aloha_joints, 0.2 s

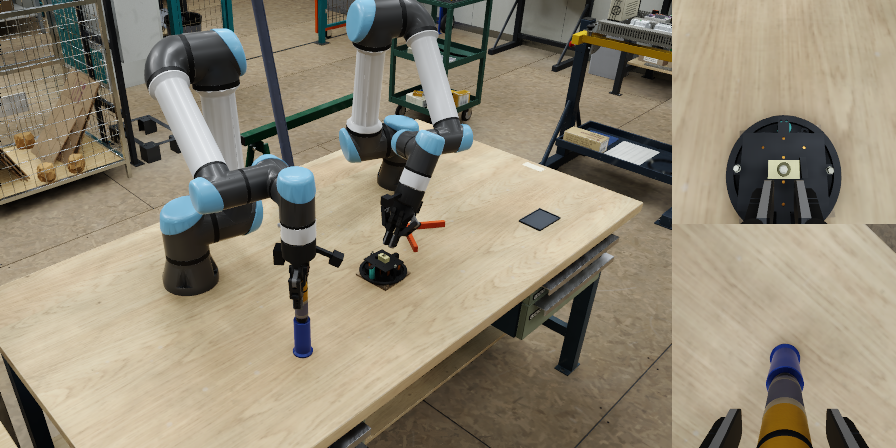R joints -14 -7 123 116 90 -54, 484 -385 173, 0 1 -100, 64 -77 -1, 59. L joints 24 9 126 147 65 -64, 403 5 110, -2 -46 -89, -100 2 1, 14. Camera 1393 -1133 1067, -62 59 -52, 68 73 0
[0.423, 0.159, 2.206, 2.564, 1.129, -1.121, 0.17, -0.241, -0.117, 2.143, 2.025, 1.572, -0.941, 0.69]

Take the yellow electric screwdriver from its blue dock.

[0.423, 0.159, 2.205, 2.563, 1.129, -1.121, 0.17, -0.241, -0.118, 2.143, 2.024, 1.573, -0.941, 0.69]
